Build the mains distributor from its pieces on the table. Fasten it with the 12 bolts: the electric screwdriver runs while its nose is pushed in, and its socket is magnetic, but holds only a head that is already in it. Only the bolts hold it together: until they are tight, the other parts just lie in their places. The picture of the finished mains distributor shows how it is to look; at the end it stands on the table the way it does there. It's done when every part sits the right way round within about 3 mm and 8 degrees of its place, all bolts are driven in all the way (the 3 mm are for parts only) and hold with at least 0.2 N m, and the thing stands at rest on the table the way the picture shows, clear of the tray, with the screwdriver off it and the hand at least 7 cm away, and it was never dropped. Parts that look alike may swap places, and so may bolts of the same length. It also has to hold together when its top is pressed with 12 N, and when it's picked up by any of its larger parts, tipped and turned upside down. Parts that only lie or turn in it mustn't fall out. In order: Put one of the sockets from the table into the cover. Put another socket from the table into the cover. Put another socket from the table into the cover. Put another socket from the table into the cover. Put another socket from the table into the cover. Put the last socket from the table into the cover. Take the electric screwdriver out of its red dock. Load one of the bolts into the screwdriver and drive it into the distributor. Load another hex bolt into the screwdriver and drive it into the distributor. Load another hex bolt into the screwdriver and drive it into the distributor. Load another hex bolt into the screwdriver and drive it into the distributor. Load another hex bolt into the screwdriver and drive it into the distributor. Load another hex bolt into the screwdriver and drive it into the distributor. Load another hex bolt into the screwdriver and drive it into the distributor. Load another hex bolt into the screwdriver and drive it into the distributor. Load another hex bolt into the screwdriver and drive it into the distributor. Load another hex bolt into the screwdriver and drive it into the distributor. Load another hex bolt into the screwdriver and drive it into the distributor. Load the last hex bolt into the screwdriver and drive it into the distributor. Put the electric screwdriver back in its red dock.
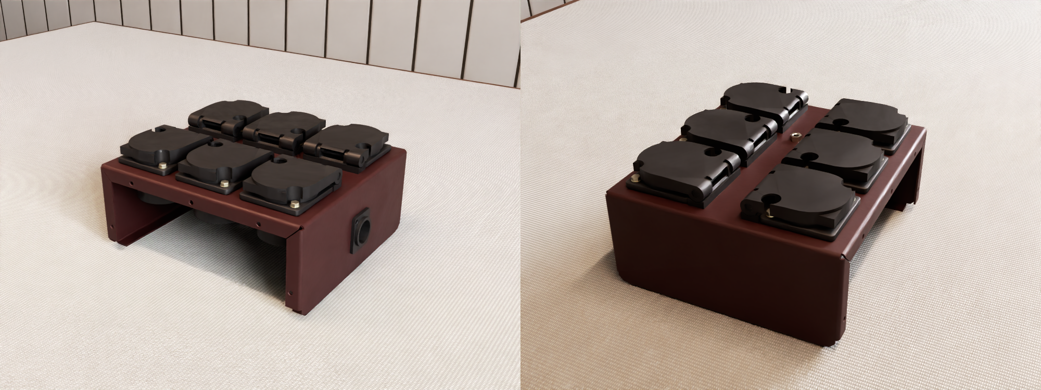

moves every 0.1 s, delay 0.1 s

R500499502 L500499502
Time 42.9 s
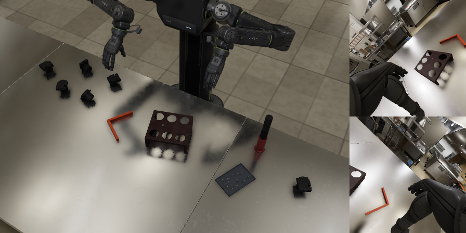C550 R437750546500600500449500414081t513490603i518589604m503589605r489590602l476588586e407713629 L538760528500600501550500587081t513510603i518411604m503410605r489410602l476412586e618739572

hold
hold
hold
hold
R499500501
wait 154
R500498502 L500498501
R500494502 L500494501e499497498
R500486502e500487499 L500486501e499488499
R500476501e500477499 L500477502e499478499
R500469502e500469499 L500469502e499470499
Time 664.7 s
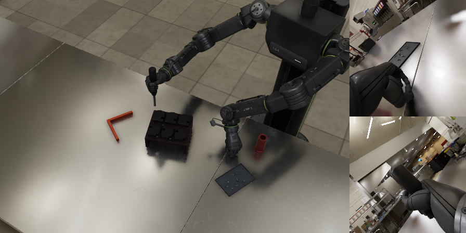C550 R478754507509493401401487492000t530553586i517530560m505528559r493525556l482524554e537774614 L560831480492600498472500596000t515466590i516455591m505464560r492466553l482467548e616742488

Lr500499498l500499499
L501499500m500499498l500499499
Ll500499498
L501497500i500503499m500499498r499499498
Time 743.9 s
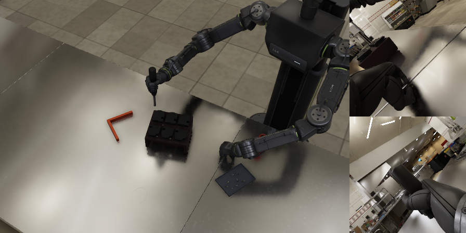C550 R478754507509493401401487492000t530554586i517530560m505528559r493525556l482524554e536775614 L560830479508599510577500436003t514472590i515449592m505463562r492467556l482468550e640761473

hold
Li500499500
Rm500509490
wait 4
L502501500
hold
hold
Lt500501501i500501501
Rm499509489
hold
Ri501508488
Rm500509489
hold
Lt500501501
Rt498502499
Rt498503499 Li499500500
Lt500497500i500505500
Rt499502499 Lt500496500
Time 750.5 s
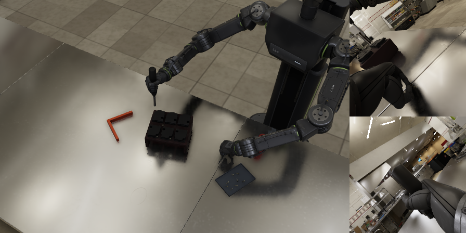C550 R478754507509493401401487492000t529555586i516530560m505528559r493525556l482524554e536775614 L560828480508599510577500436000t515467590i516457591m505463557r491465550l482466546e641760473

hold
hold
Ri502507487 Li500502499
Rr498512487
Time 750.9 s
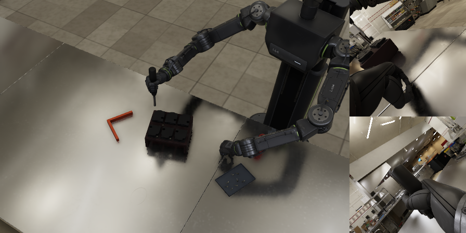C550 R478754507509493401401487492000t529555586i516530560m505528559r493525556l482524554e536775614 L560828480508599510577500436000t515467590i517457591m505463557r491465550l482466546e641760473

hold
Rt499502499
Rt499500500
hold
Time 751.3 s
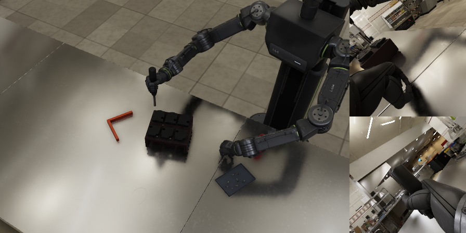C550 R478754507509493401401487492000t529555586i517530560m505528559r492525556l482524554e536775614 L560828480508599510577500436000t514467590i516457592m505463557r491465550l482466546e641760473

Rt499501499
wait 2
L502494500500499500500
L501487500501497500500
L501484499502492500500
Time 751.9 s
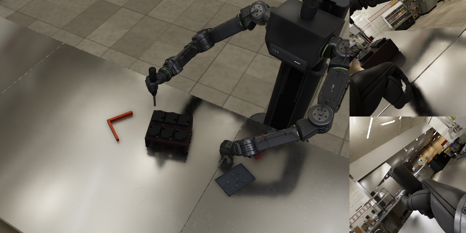C550 R478754507509493401401487492000t530553586i517530559m505528559r492525556l482524554e536775614 L560828479508599510577500437000t514467590i516457592m505463557r491465550l482466546e641759473

L501486497503486500500
L501490495504481500500
L500493495504478501500e513493492
Rr499512487 L500493495504476501500
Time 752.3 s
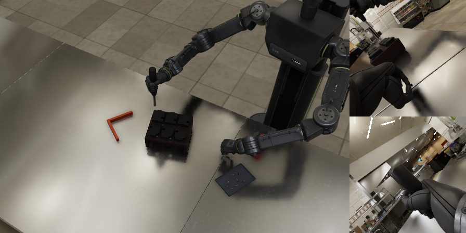C550 R478754507509493401401487492000t530553586i517530559m505528559r492525556l482524554e536775614 L560824478506599514586502450000t514467590i516457592m505463557r491465550l482466546e645757470

Ri501508488 L500494495504476501500
L500493495505476500500
L500493495505476501500
L500493495505476501500
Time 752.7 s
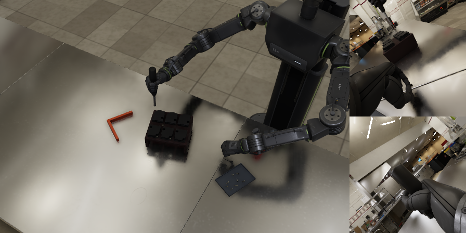C550 R478754507509493401401487492000t530553586i517530559m505528559r493525556l482524554e536775614 L559822477501598520597504476000t514467590i516457592m505463557r491465550l482466546e649754467

L500494495505476501500e504482494
L500494496505476501500
L500494496505476501500
L501493496506476501500
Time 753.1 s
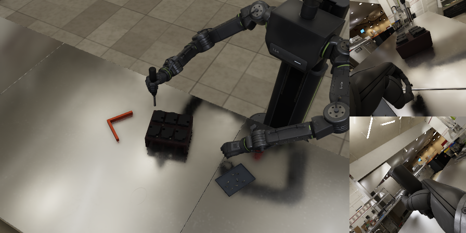C550 R478754506509493401401487492000t530553586i517530559m505528559r493525556l482524554e536775614 L558820475494597525600505504000t514467590i516457591m505463557r491465550l482466546e652748465

L501493496507476501500
L501494496508476502500e501489498
Rm499509489 L500495497509477502500
L501496497509477503500
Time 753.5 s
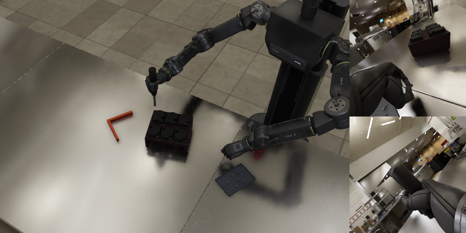C550 R478754507509493401401487492000t530553586i517530559m505528559r493525556l482524554e536775614 L558818474485594529595505531000t514467590i516457591m505463557r491465550l482466546e651740464

L501496497510477504500
Ri501508488 L501496496510477505500
Rm500509489 L501497497511478505500
L502497497512478505500
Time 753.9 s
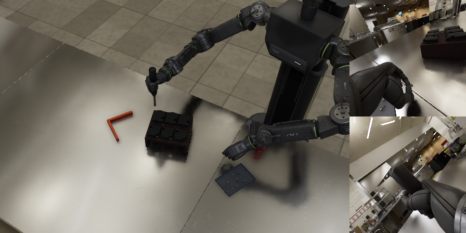C550 R478754507509493401401487492000t530553586i517530560m504528559r493525556l482524554e536775614 L557817473473590534583504555000t514467590i516457591m505463557r491465550l482466546e657748463

Rt499502499 L502498497513479506500
Rt499503499 L502499497513480507500i500503498
L502499498514480507500
L503500498514481508500
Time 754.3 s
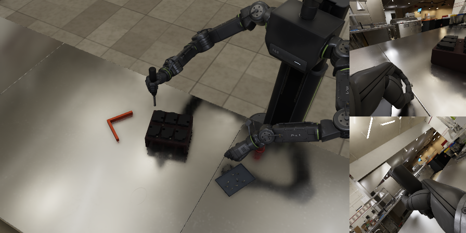C550 R478754507509493401401487492000t530553586i517530560m504528559r493525556l482524554e536775614 L557816472459582539568499573000t514467590i516457591m505463557r491465550l482466546e662756464

Rt498504498 L503500499515481508500
L503501499514482509500
L502501499514482510500e510522510
Rt498504498 L502502499514483509500t500499500
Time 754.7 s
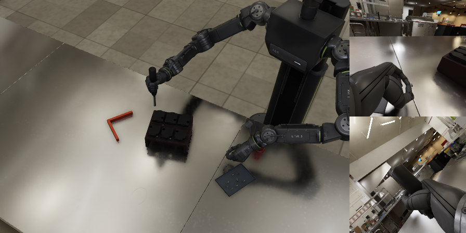C550 R478754507509493401401487492000t529554586i516530560m504528559r493525556l482524554e536775614 L557816471443571541551491586000t514467590i516457591m505463557r491465550l482466546e667764466

L502501500513484509500
Rt498505497 L502501500511487507500
Rm500509489 L502500501508490506500
L501499501505493504500
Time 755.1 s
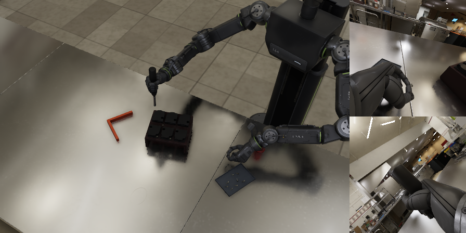C550 R478754507509493401401487492000t529554586i516530560m504528559r493525556l482524554e536775614 L557816471430559540537482591000t514467590i516457591m505463557r491465550l482466546e670771470

L501499501
hold
Rt498505497
Rl499511485
hold
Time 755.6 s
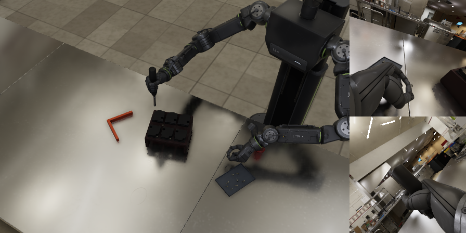C550 R478754506509493401401487492000t529554586i516530560m505528559r493525556l482524554e536775614 L556816471427556538533480592000t514467590i516457591m505463557r491465550l482466546e671774471

Rt498505496
hold
Rl499510484
Rt498505497
R502499500
R505500496500500497500
R510503490499500493500
R518508480498500488500
R525512472498500483500i501507487e511515476
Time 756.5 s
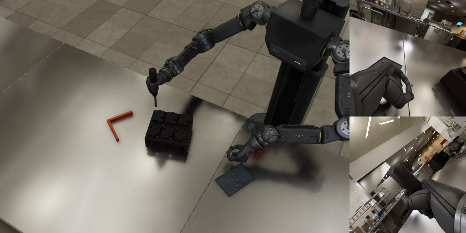C550 R479754505508492401401490492000t529555585i516530560m505528559r493525556l482524554e537776613 L556816471427556538533480592000t514467590i516457591m505463557r491465550l482466546e671774471

R531515465497500480500e515518470
R534516463497500477500
R535515461496500476500
R535513460496500476500t498505498e522515460
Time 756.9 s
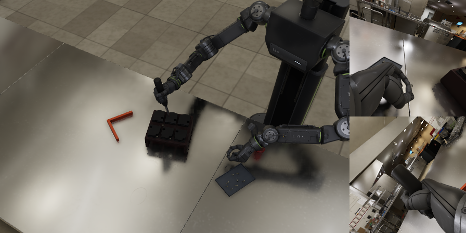C550 R488759495506487401401511492000t529555585i516530560m505528559r493525556l482524554e541782604 L556816471427556538533480592000t514467590i516457591m505463557r491465550l482466546e671774471

R535510460496500476500
R535508461497500476500
R536506461497500475500e525506459
R535506461497500476500
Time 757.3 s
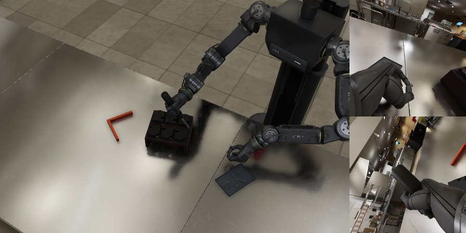C550 R499763481502480402408538491000t529554586i516530560m505528559r493525556l482524554e549787591 L557816471427556538533480592000t514467590i516457591m505463557r491465550l482466546e670774471

R532511464497500478500t498506496
R528517467497500481500i502507487
R520522477498500487500e520503479
R512522488
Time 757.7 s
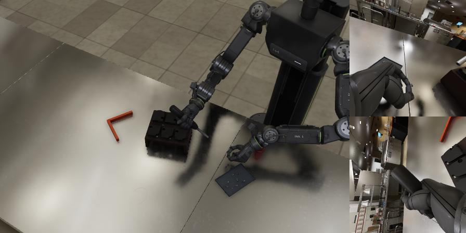C550 R509767469496476403421560488000t529555586i516530560m505528559r493525556l482524554e559788578 L557816471427556538533480592000t514467590i516457591m505463557r491465550l482466546e671774471

R505516497500500497500t499502498r498512486
Rt499501499
R500502502501500499500
Rt499501499
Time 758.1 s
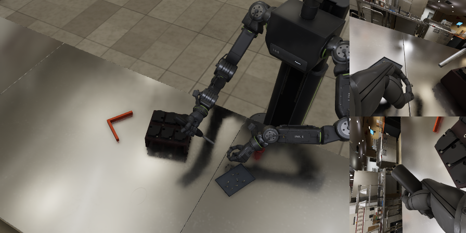C550 R512774465494475403425565488000t529554586i517530560m505528559r492525556l482524554e562790576 L557816471427556538533480592000t514467590i516457591m505463557r491465550l482466546e671774471

Rl499510483
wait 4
Rr499512487
hold
hold
Ri501508487
R501498501
hold
hold
hold
Rt499502499
Rt499503499
hold
Rr498512487
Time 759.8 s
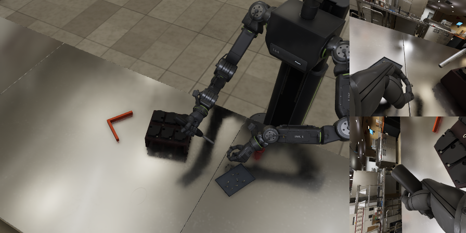C550 R512774465494476403425565488000t529554586i516530559m505528559r492525556l482524554e562790576 L557816471427556538533480592000t514467590i516457591m505463557r491465550l482466546e671774471

Rt498504498
hold
hold
Rt498504498
hold
hold
Rt498505497
hold
Rr499512487
Rl500510484
Rt498505497
hold
hold
Rt498505496
hold
hold
Rt498505497
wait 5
L497496502501500501500
Rl499510484 L490491503
Rr498512488 L482484503502499502500
L476478504503498503500
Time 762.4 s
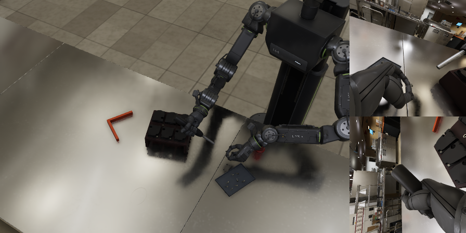C550 R512774465494476403425565488000t529555585i516530559m505528559r493525556l482524554e562790576 L555815471426555539533479592000t514467590i516457591m505463557r491465550l482466546e670774471

L475477504503498503500
L478479504
L485485503
Rt497506498r499512487 L491491502
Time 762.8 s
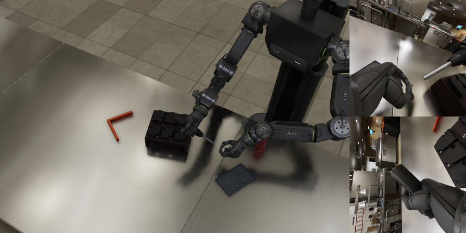C550 R512774465494476403425565488000t529555585i516530559m505528559r492525556l482524554e562790576 L547808472424552539532477592000t514467590i516457591m505463557r491465550l482466546e663773471

L496496502
hold
Rt498506496 L500498501
L500498501
hold
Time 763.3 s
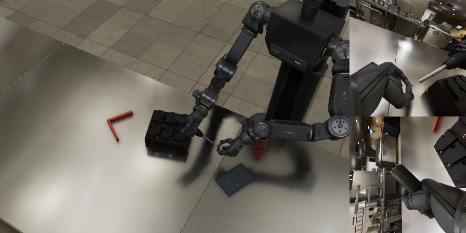C550 R512774465494476403425565488000t529554587i516530560m505528559r493525556l482524554e562790576 L545806472424552539532477592000t514467590i516457591m505463557r491465550l482466546e661772472

Rt498506495
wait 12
Rt499505497
hold
hold
Ri502507487r498512486
hold
hold
Rt499502499
Rt499500500
hold
hold
hold
hold
Rr499512487
Ri501508488
hold
hold
hold
hold
hold
Rt498503499
hold
Rt498503498
Rt499502499
hold
hold
Rl498510483
hold
hold
Rt499503498l499510484
hold
Rt498503498
Rt498504498
hold
Rt499502499l500511484
hold
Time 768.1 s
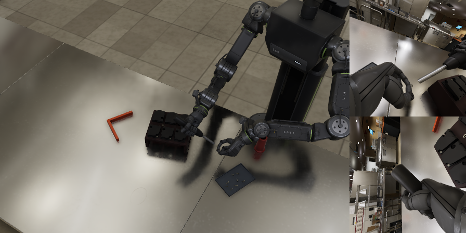C550 R512774465494476403425565488000t530553586i517530560m505528559r493525556l482524554e562790576 L545806472424552539532477592000t514467590i516457591m505463557r491465550l482466546e661772472

hold
Rr498512487
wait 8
Rr499512487
hold
hold
L498496502
L495493503
L494492503
hold
L498496501
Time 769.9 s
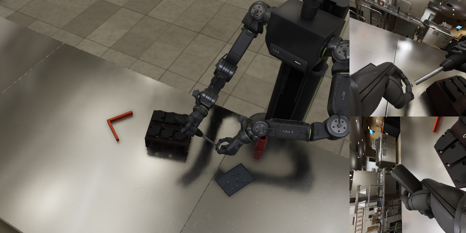C550 R512774465494476403425565488000t530553586i517530560m505528559r493525556l482524554e562790576 L543804473424552539532477592000t514467590i516457591m505463557r491465550l482466546e659771472

hold
L500498501
Rl499510485
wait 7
Rr498512487
hold
hold
hold
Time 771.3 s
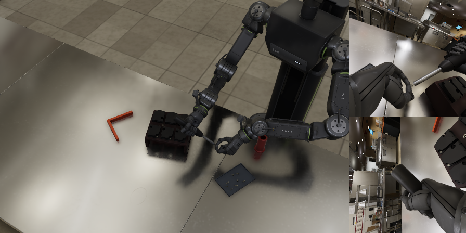C550 R512774465494476403425565488000t529554586i516530560m505528559r493525556l482524554e562790576 L543804473424552539532477592000t514467590i516457591m505463557r491465550l482466546e659771472

hold
hold
Ri501508487
hold
Rt499503498r499512487
Rt498503498
hold
Rt498504498
hold
hold
hold
Rt498504498
hold
hold
Rt498505497
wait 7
Rt498505496 L500499501
Rt498506496 L500498501
L499498501
L499498501
Ri502507487 L499498501
L499498502
L499498501
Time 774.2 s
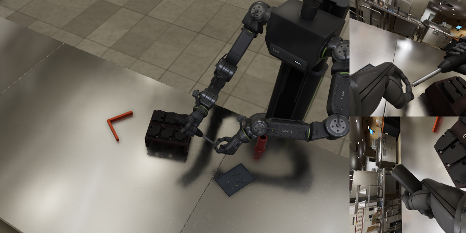C550 R512774465494476403425565488000t529555585i516530560m505528559r493525556l482524554e562790576 L542804473424552539532477592000t514467590i516457591m505463557r491465550l482466546e658771472

Rt499502499 L499498501
Rt500501500 L500498501
Rr498512487
Rt499501499 Lt500498499
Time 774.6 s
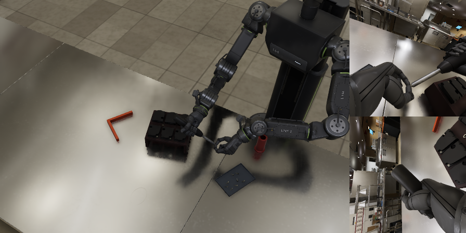C550 R512774465494476403425565488000t530554586i517530560m505528559r493525556l482524554e562790576 L542803473424552539532477592000t514467590i516457591m505463557r491465550l482466546e658771472

hold
hold
hold
hold
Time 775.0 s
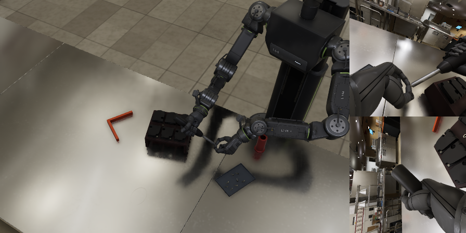C550 R512774465494476403425565488000t530553586i517530559m505528559r492525556l482524554e562790576 L542803473424552539532477592000t514467590i516457591m505463557r491465550l482466546e658771472

Ri501508487
hold
hold
Rr499512487
hold
Rt499503499
hold
hold
Rt499502499
hold
hold
Rt498503498
hold
hold
Rt499502499i501508487
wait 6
Rt498503499
hold
hold
Rt498504498
hold
hold
Rt498505497
hold
Rm501509489
hold
Rt498505497m500509489
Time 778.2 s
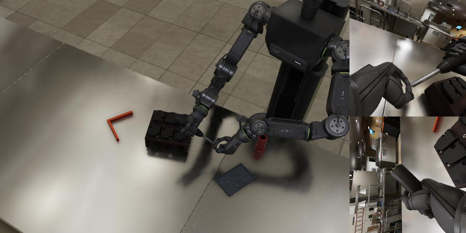C550 R512774465494476403425565488000t529554586i516530560m505528559r493525556l482524554e562790576 L542803473424552539532477592000t514467590i516457591m505463557r491465550l482466546e658771472

hold
Rt498505496
hold
hold
Rt498505497
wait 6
Rr498512487
hold
Rm499509489
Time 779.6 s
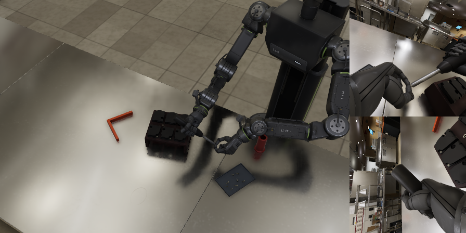C550 R512774465494476403425565488000t529555585i516530560m504528559r492525556l482524554e562790576 L542803473424552539532477592000t514467590i516457591m505463557r491465550l482466546e658771472

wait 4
Rt499506497
Rm500509489
hold
hold
Ri502507488
Rt498506496
hold
Rt498503498
Rt499501499
Rt499500499
Rt499501499r499512486
L500499501
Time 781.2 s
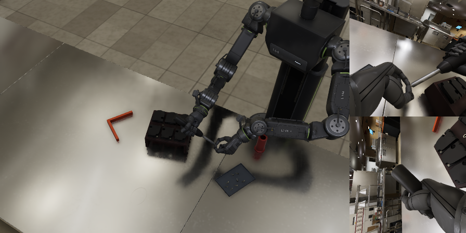C550 R512774465494476403425565488000t530553586i517530560m504528559r492525556l482524554e562790576 L542803473424552539532477592000t514467590i516457591m505463557r491465550l482466546e658771472

Lt500499500
Rm500509489 Li500501499
L500499501t500501500i500499500
Ri501508487
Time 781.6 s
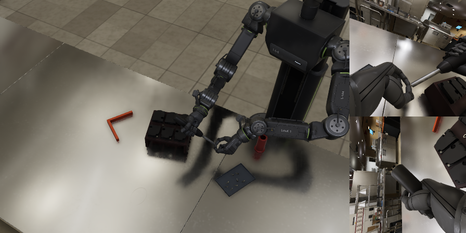C550 R512774465494476403425565488000t530553586i517530560m505528559r493525556l482524554e562790576 L542803473424552539532477592000t514467590i516457591m505463557r491465550l482466546e658771472

Lt500502500i500498500
Lt500503500i499497500
Lt500504500i499495500r500500501
Lt500502500i499495500m500500502r500501502l500500501
Rt499502499 Lm500501503r500502503
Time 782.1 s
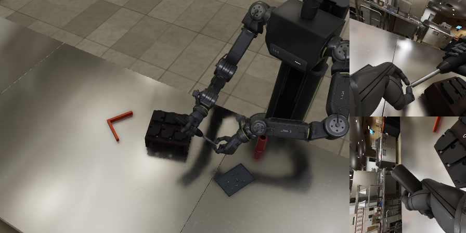C550 R512774465494476403425565488000t530553586i517530560m505528559r493525556l482524554e562790576 L541803473424552539532477592000t514471590i516453591m505463557r491465551l482466546e657771472

Rt499503499 Lm500501503l500500501
Rr499512487 Lm500500503r500500502l500500501
Rt498503499 L501500501m500500502l500500501
L502501501r500500502l500500501
R496494502t498504498 Lm500499501l500500501
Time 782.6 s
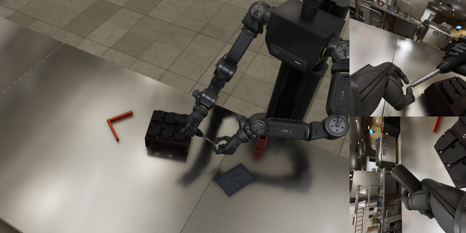C550 R512774465494476403425565488000t530553586i517530560m505528559r493525556l482524554e562790576 L541803473424552539532477592002t514471590i515450592m505464561r491466554l482466548e657771472

R491487503t499502499 Lm500499501r500500501l501501502
R488478505501500503500
R488472508502500507500
R487474511502500513500r498512487e481490508
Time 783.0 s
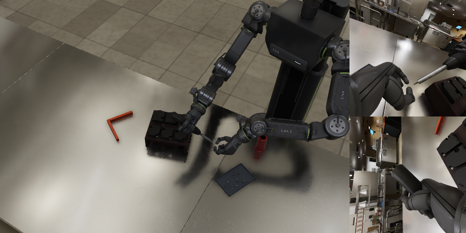C550 R509770466495476403424564488000t530553587i517530560m505528559r493525556l482524554e560788576 L542804473424552539532477592002t514471590i515450592m505463562r491467556l482467549e658771472

R484482515503500518500 Le498497499
R482488517504500521500
R481491518504500522500
R481492518505500523500
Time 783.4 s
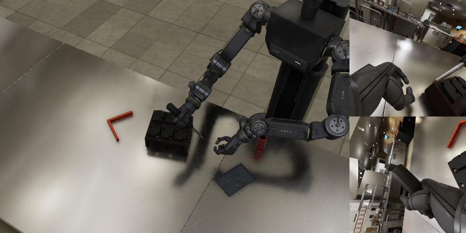C550 R504764471499479402413548490000t530553587i517530560m505528559r492525556l482524554e554786580 L542804473424552539532477592002t514471590i515450592m505463562r491467556l482467550e658771472

R481492517505500523500t499503498
R480492517505500523500
R481493517504500523500
R481493517504500523500t498504498
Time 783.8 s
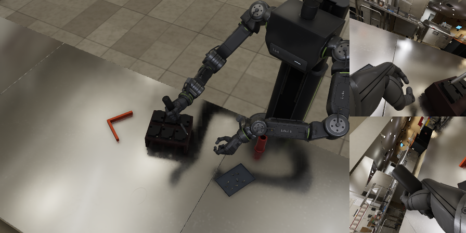C550 R497762476504485401403523492000t530553586i517530560m505528559r492525556l482524554e549784586 L542804473424552539532477592002t514471590i515450592m505463562r491467556l482467550e658770471

R481493517504500523500
R482494517504500521500t498504497
R485497516504500519500t499502499
R489503512503500514500
